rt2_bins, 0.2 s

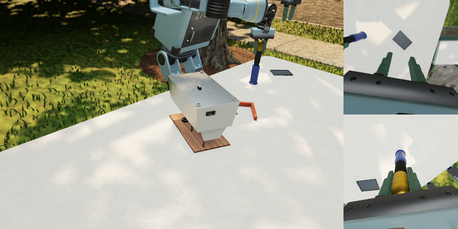R 441 41 178, -1 0 -100, -59 -81 1, 31. L 437 288 318, -2 0 -100, 19 98 -1, 40. Base. Camera 1176 -1256 620, -63 59 -51, 67 74 1

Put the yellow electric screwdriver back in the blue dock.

0 128 128 126 128 128 128 255 128 128 128 128 128 128 162 128 128 128
